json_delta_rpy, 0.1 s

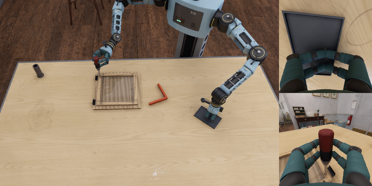R 629 -347 926, 98 9 -16, 9 -100 0, 25, tips 19 -19 130, 19 22 131, -19 22 131, -19 -20 130. L 460 424 757, 0 6 -100, -100 1 0, 0, tips 19 5 108, 19 -5 108, -19 -6 108, -19 6 109. Base. Camera 1314 446 1995, -49 -33 -81, -57 82 1

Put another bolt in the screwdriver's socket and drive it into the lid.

{"right": {"grip": 0.09}, "left": {"position": {"x": 0.1, "y": -3.0, "z": -0.1}, "rotation": {"roll": -0.7, "pitch": -0.1, "yaw": 0.0}, "thumb": {"thumb_x": 0.0, "thumb_y": -1.3, "thumb_z": -0.2}, "index": {"index_x": 0.0, "index_y": 1.3, "index_z": 0.0}}}
